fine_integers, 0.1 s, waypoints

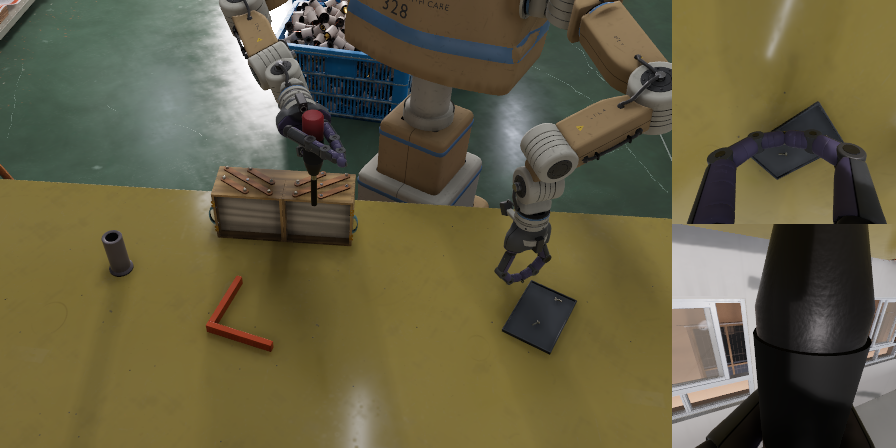R 613 101 1119, 64 77 1, -77 64 3, 0, tips 0 24 142, 0 31 157. L 380 407 811, 2 8 -100, -84 54 3, 0, tips 0 8 130, 0 -6 131. Base. Camera 1282 576 1781, -60 -39 -70, -56 83 1
61259,10129,111892,-6563,14606,7088,0,0,2430,14236,0,3057,15734,38038,40654,81065,-14797,27019,976,0,0,756,13001,0,-598,13063,0,0,0

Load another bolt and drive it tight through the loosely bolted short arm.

61182,10025,111807,-6618,14702,7046,0,1300,5721,10842,-1300,-3143,13434,38682,39316,81577,-12326,28289,1037,27,0,603,12922,0,-391,12857,-3,7,-1
